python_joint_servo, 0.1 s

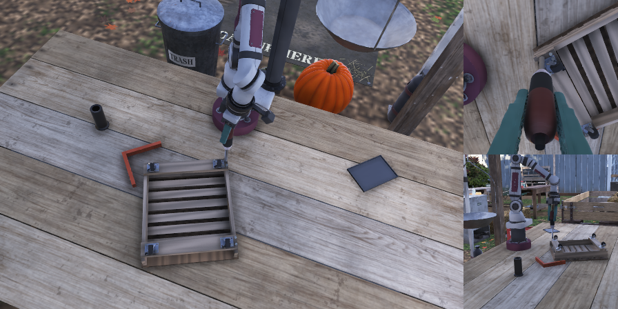R joints -18 -3 131 -29 67 105, 233 40 202, -3 -17 -99, 99 -15 -1, 30. Camera 806 200 986, -54 -13 -83, -33 94 7
arm.servo_j([-0.322, -0.047, 2.286, -0.499, 1.168, 1.830])
arm.gripper.move(0.030)

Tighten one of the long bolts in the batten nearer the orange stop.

arm.servo_j([-0.326, -0.043, 2.295, -0.501, 1.156, 1.843])
arm.gripper.move(0.000)
